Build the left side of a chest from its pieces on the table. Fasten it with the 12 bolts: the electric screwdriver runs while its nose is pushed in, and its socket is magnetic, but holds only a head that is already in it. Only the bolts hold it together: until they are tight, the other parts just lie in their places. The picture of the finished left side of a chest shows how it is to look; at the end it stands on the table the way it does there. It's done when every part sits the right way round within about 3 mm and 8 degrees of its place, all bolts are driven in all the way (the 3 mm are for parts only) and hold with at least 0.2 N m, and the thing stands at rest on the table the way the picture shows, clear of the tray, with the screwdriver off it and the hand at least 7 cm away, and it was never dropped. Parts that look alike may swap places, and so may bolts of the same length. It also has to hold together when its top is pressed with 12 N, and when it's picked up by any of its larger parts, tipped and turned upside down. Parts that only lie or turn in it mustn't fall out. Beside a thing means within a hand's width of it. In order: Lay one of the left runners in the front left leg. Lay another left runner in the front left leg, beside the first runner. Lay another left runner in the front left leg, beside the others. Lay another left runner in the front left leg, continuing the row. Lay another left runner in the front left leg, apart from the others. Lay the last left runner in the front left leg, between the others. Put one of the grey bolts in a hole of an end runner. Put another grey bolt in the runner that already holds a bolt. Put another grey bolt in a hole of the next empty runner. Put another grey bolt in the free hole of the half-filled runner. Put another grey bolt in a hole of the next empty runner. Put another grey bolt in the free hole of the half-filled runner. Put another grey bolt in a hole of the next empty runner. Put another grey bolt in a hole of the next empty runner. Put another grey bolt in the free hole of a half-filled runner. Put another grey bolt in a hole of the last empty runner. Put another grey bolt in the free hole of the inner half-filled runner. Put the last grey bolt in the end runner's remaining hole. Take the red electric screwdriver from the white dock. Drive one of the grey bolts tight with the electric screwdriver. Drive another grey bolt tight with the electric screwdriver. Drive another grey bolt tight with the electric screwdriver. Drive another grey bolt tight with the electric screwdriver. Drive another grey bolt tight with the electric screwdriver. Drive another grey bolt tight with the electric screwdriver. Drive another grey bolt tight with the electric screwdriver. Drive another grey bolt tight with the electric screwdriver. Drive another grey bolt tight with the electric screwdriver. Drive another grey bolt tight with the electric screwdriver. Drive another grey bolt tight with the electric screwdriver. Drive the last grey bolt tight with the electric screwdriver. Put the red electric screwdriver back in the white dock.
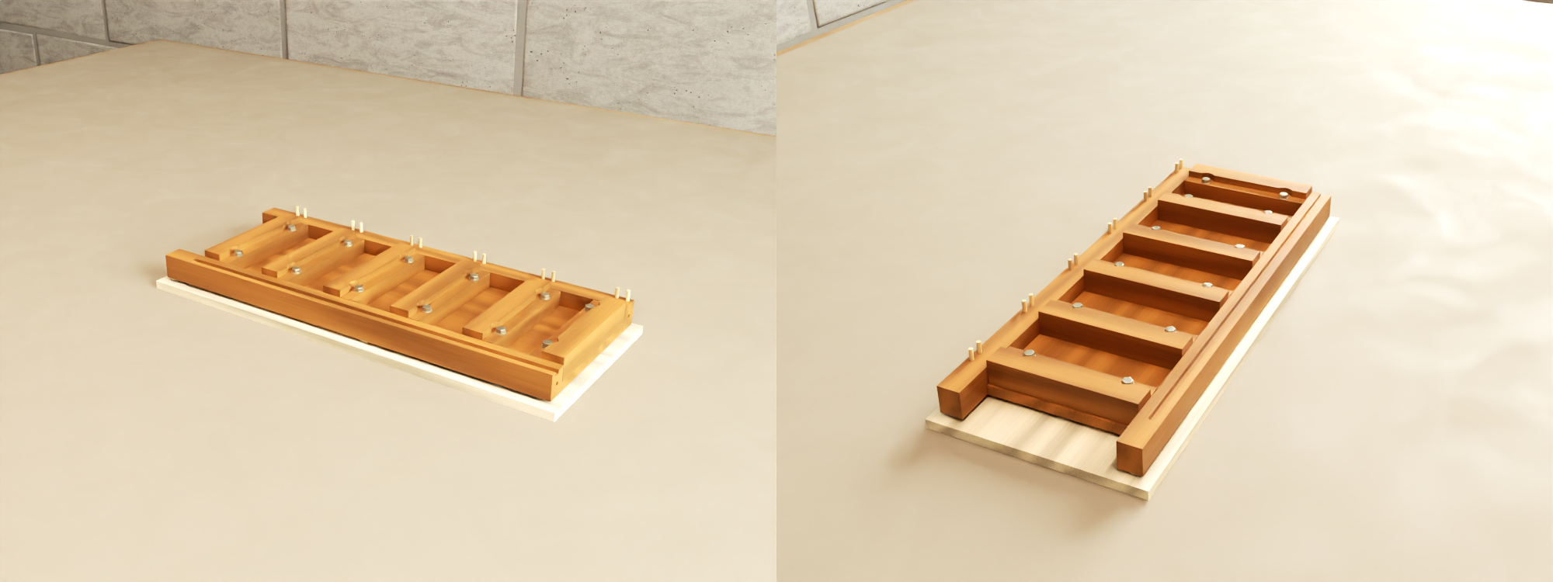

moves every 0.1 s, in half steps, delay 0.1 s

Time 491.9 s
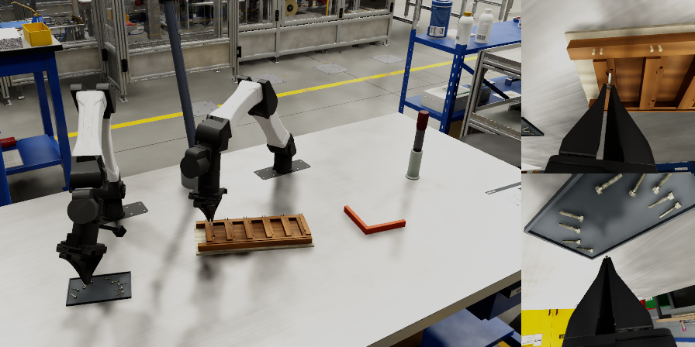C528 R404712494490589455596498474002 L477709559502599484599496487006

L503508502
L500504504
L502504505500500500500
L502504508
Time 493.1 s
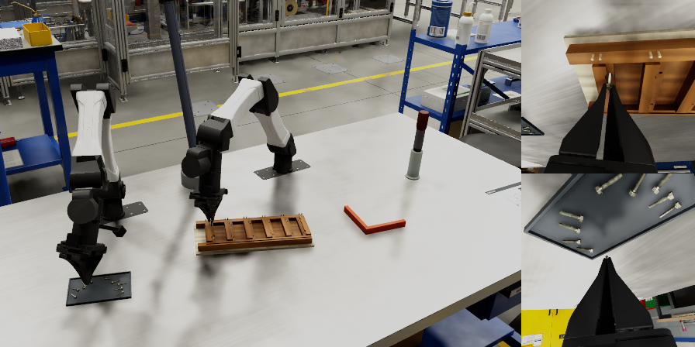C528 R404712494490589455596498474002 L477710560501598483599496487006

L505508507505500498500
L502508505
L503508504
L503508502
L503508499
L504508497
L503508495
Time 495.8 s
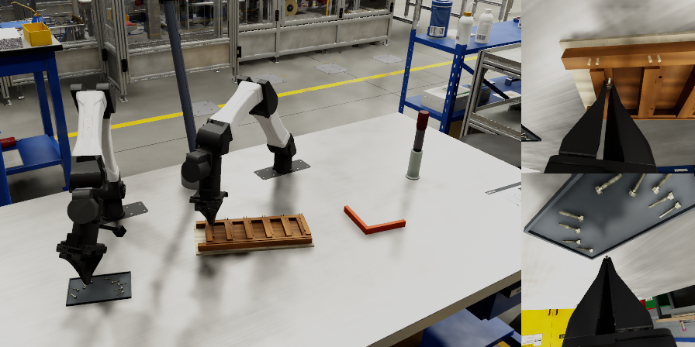C528 R404712494490589455596498474002 L477711560502599485599496486006

hold
hold
hold
hold
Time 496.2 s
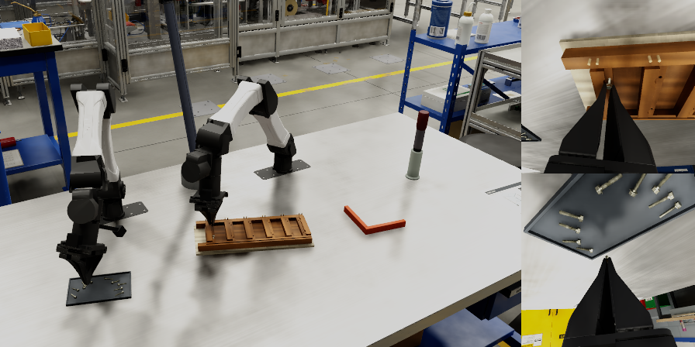C528 R404712494490589455596498474002 L477711560502599485599496486006

hold
hold
hold
hold
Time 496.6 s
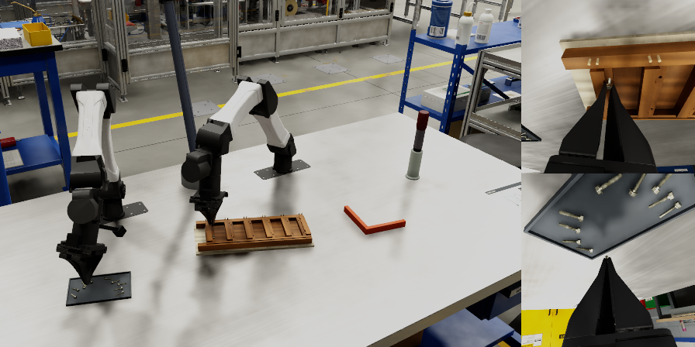C528 R404712494490589455596498474002 L477711560502599485599496486006

hold
hold
hold
hold
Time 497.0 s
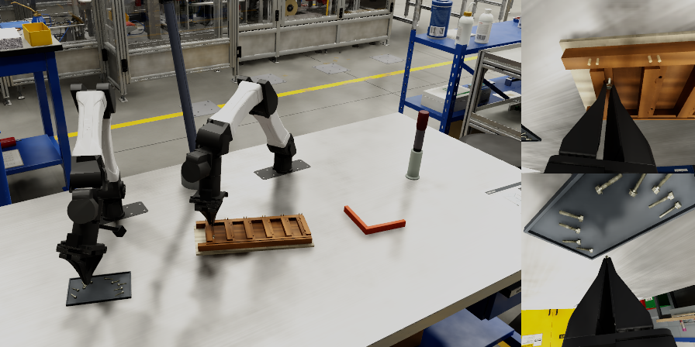C528 R404712494490589455596498474002 L477711560502599485599496486006

hold
hold
hold
hold
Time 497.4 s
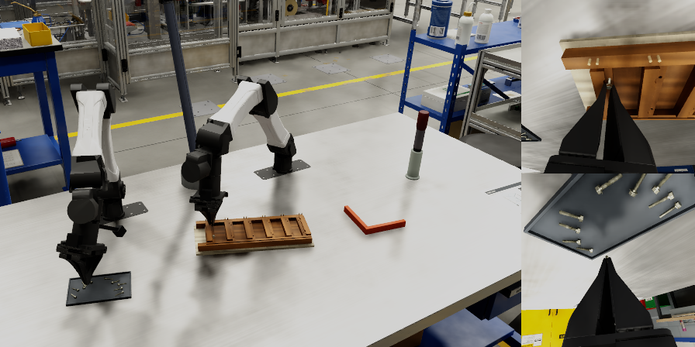C528 R404712494490589455596498474002 L477711560502599485599496486006

hold
hold
hold
hold
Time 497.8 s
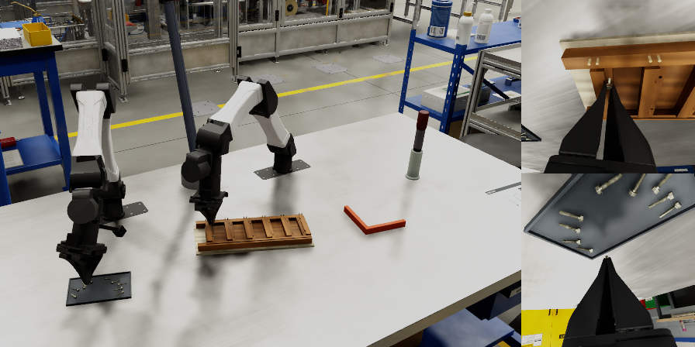C528 R404712494490589455596498474002 L477711560502599485599496486006

hold
hold
hold
hold
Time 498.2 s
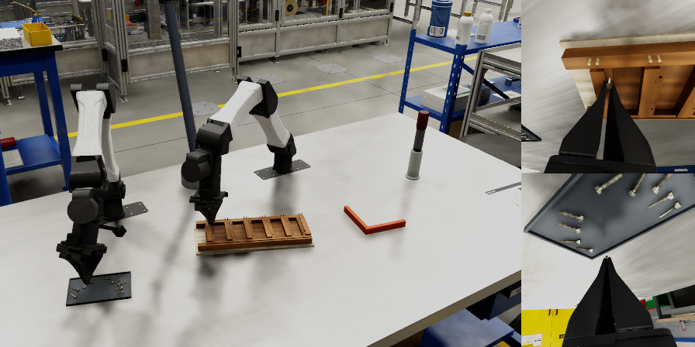C528 R404712494490589455596498474002 L477711560502599485599496486006

hold
hold
hold
hold
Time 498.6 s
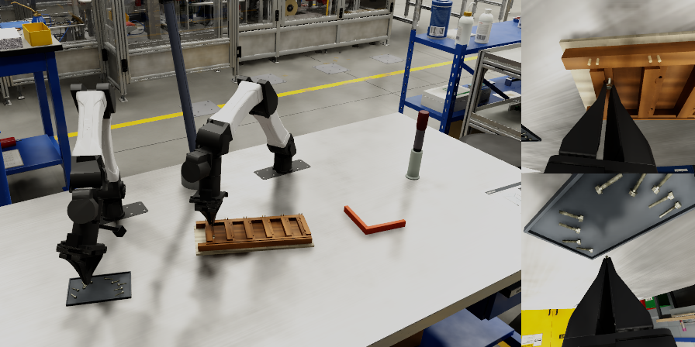C528 R404712494490589455596498474002 L477711560502599485599496486006

hold
hold
hold
hold
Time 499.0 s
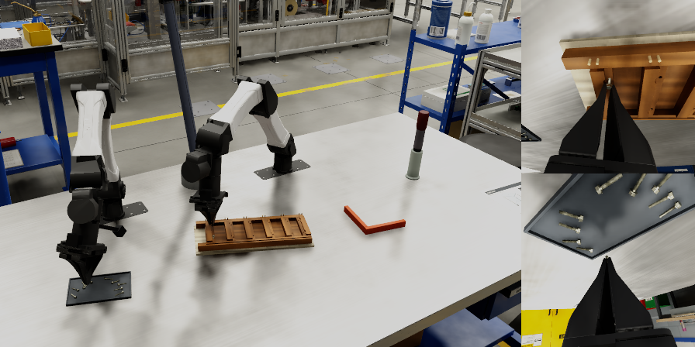C528 R404712494490589455596498474002 L477711560502599485599496486006

hold
hold
hold
hold
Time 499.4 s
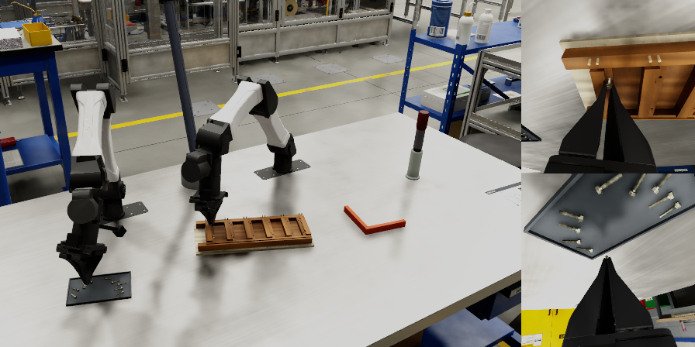C528 R404712494490589455596498474002 L477711560502599485599496486006

hold
hold
hold
hold
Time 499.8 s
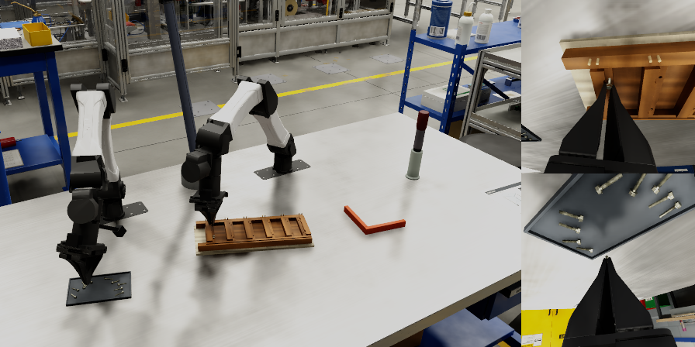C528 R404712494490589455596498474002 L477711560502599485599496486006

hold
hold
hold
hold
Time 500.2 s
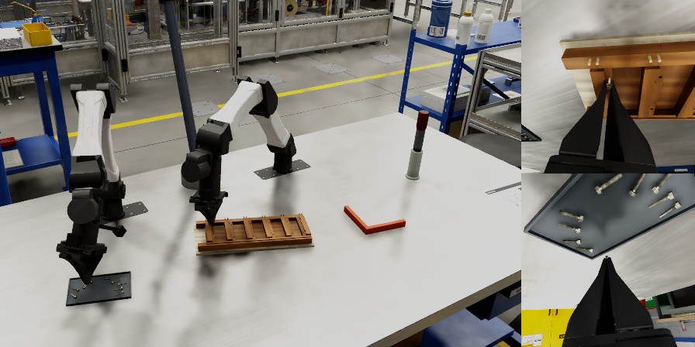C528 R404712494490589455596498474002 L477711560502599485599496486006

hold
hold
hold
hold
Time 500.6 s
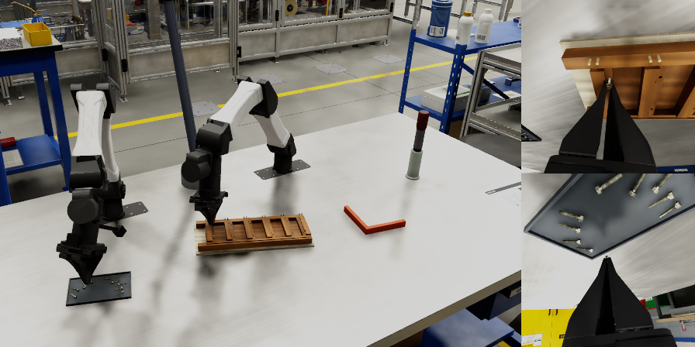C528 R404712494490589455597498474002 L477711560502599485599496486006

hold
hold
hold
hold
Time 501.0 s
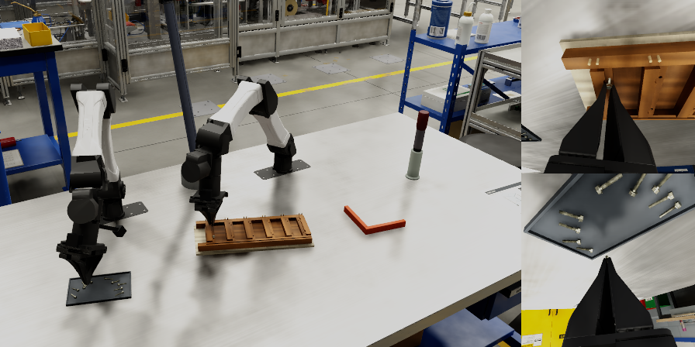C528 R404712494490589455597498474002 L477711560502599485599496486006

hold
hold
hold
hold
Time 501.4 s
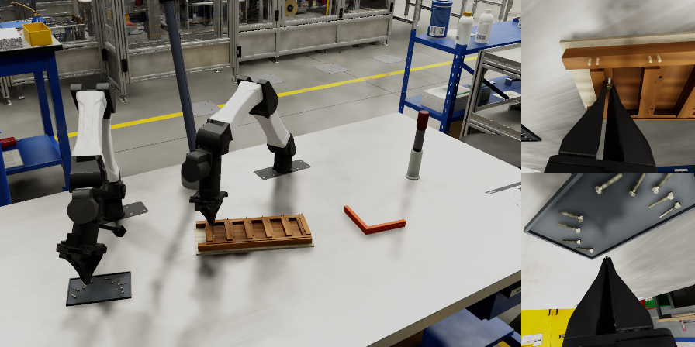C528 R404712494490589455597498474002 L477711560502599485599496486006

hold
hold
hold
hold
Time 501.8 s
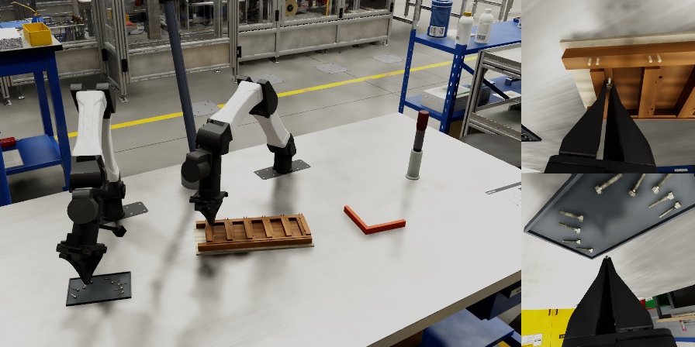C528 R404712494490589455597498474002 L477711560502599485599496486006

hold
hold
R502498501 L495498502
R504498500500498500500 L495500502499500502508
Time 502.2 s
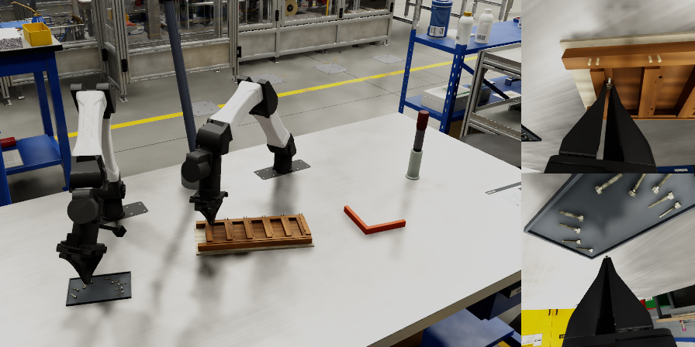C528 R404712494490589455597498474002 L477711560502599485599496486006

R515494506499494502500
R534490512499488502500 L496498500497498501515
R557486521496478503500 L496498500497498501504
R575486531496470503500 L496496500499500502495
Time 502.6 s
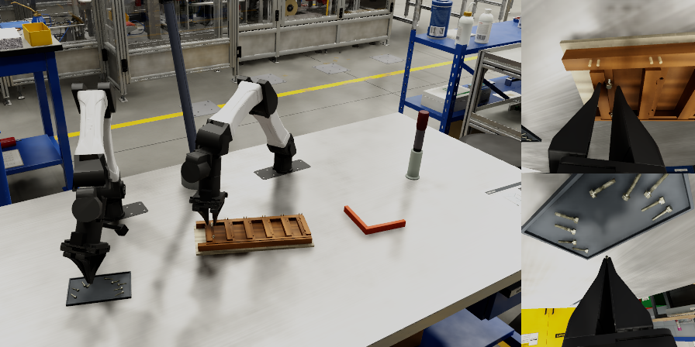C528 R409710495492588454598498480002 L477712560502599484599496487020

R581482539498466503500 L497488501
R584478543495464504500 L496478503499500502497
R582480551495462504500 L495468502502498505500
R581482560495462504500 L493462505504494514500
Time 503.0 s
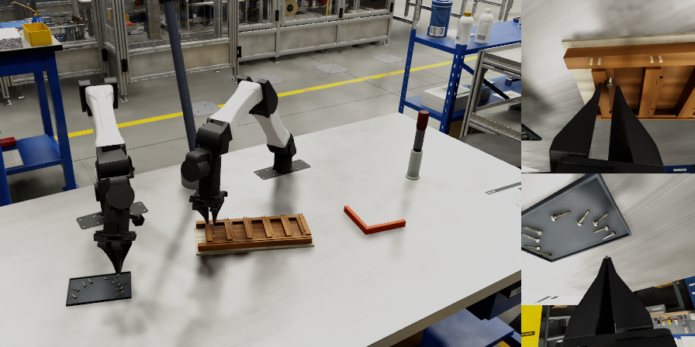C528 R426707502502586450600499504002 L477710560502599485599496488013

R579482568495462504500 L491466511508486530500
R577480571494462503500 L493478517515478543500
R571482574494462503500 L494484522521474553500
R564484578494460503500 L491482525521472560504
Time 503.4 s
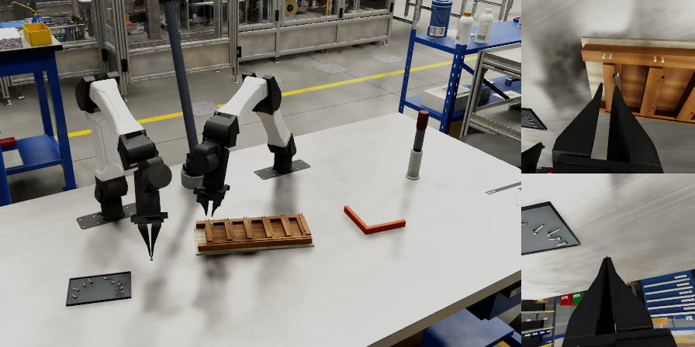C528 R442703515515584448595501530002 L475705563481598492598519499013

R557484583496460503500 L490472526521470565500
R554484588495460502500 L491460525520470566500
R548484589494460503500 L495448525520472566497
R545486592494458503500 L501442526520472566500
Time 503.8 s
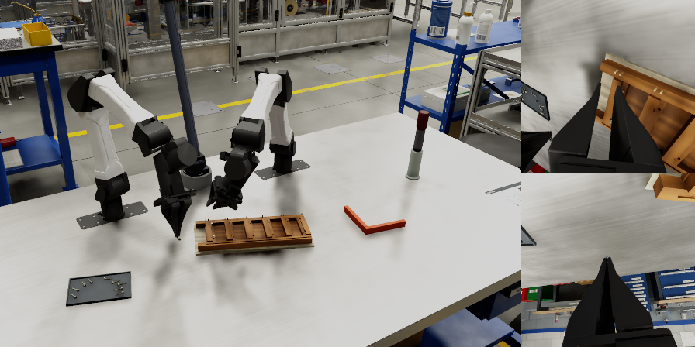C528 R455699531529582451583503556002 L474700569442582500579556523017

R538486592493458501500 L510438526518474565500
R531486596493458501500 L512442523517478560500
R521486597493456501500 L502456517511484545500
R516488598494456499500 L490476510506490531500
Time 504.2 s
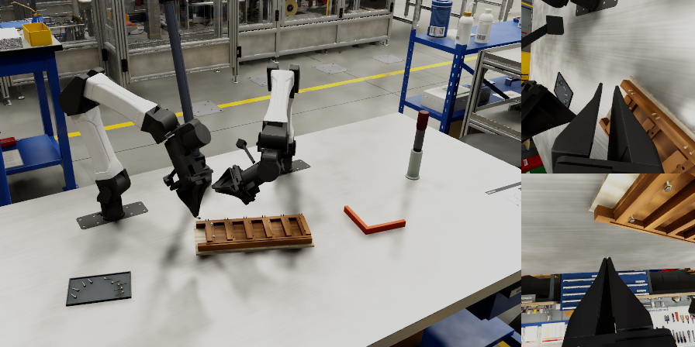C528 R463696549543580458563506577002 L475690574414551497545579542014

R508486601494454499500 L482490504502494517500
R503486600492454498500 L481500501
R494488596492456498500 L486500501
R488490587494460499500
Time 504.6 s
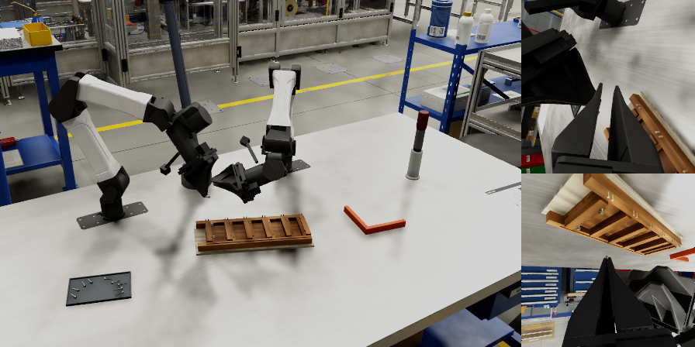C528 R465693569557577471536509593002 L472689575409542495535582546014

R491494573498466499500
R498496572506468497500
R504500566 L509504480
L512508475
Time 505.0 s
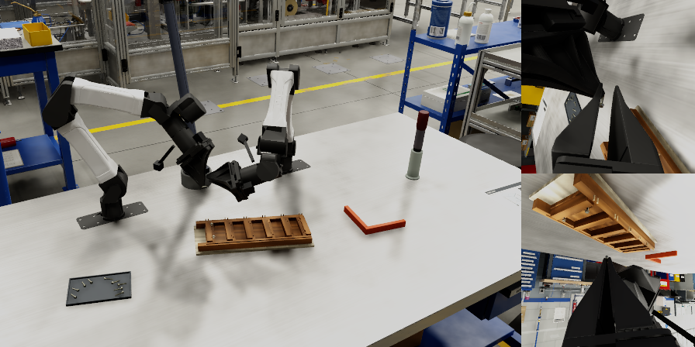C528 R462691574560574468525520595002 L470687578408538500534581548014

hold
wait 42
L517510466
L520514461484492488500
L524518454480492486500
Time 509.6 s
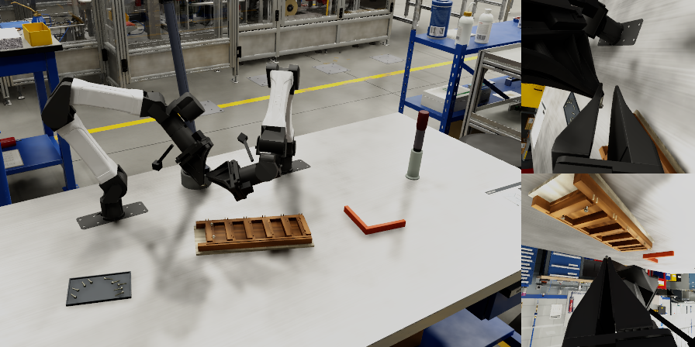C528 R462691575560574469524521595002 L469687579408538501534581548014

L528518442476494486500
L529520432469494485500
L531524425465492485500
L530528423465490485500
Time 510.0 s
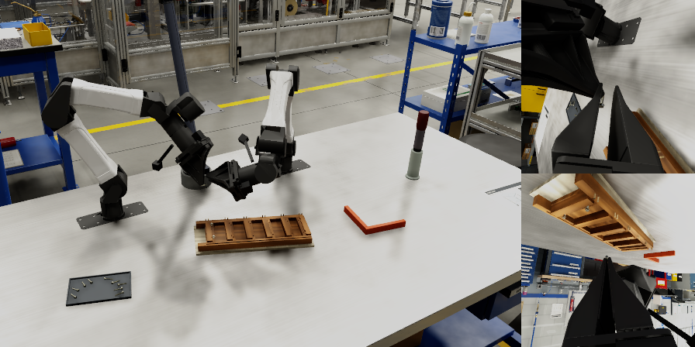C528 R462691574559573467526522594002 L470687577408539503536583542014

L525532427468488484500
L520534431471488482500
L516538435
L514538439476486482496
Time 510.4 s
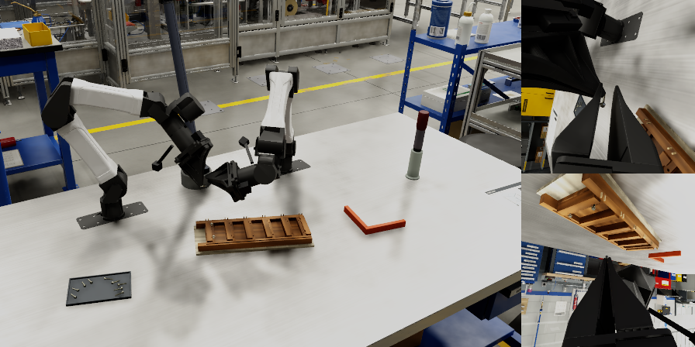C528 R461691573558573465527524593002 L469687576408538503536586536014

L516534440
hold
L519532442
L519532442477486480497
